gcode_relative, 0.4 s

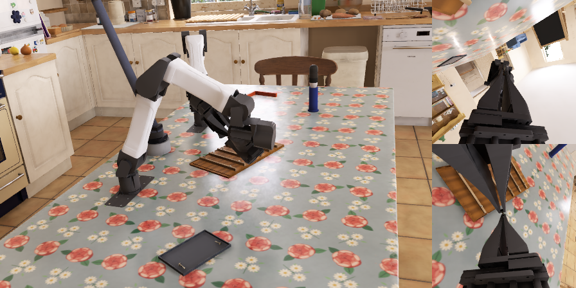R 376 -145 883, -9 77 -63, 63 53 56, 2. L 356 -129 889, 77 -56 -32, 63 54 56, 6. Camera 767 -1321 1389, -34 86 -38, 94 34 -7

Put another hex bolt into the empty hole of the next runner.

T1 G91 G1 X0.0 Y0.7 Z0.8 A0.4 B0.0 C0.0 S11.8
T2 G91 G1 X0.2 Y0.3 Z0.1 A0.0 B0.0 C0.0 S3.5
